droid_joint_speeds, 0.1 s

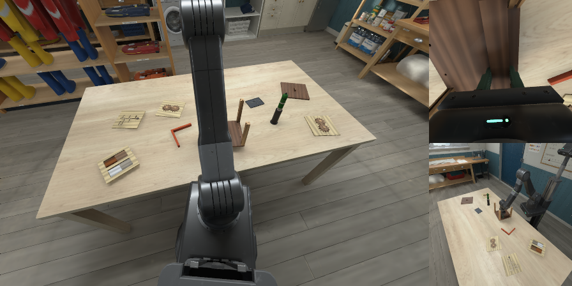R joints -12 49 96 1 35 4, 520 37 59, 0 1 -100, -13 99 1, 37. Torso joints 470. Base. Camera -94 5 743, 59 4 -81, 7 -100 0

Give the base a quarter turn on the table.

[-0.04, -0.06, 0.16, 0.07, -0.06, -0.71, 0.81, 0.000, 0.000, 0.000, 0.00]
